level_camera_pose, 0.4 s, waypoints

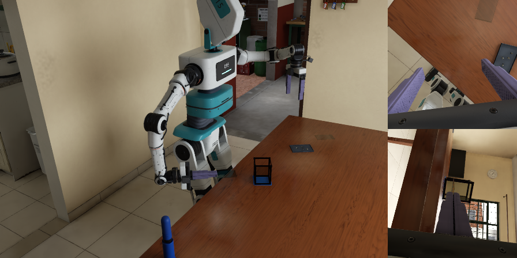R 53 913 1489, 100 0 3, 0 -100 -1, 0. L 541 700 1968, 0 100 0, 35 0 -94, 110. Base. Camera 1700, -2 41 91, 100 5 0
R513728622600500503500400499000 L635675742500600500535500406110 B500500500

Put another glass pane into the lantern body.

R523713626592483534474407525000
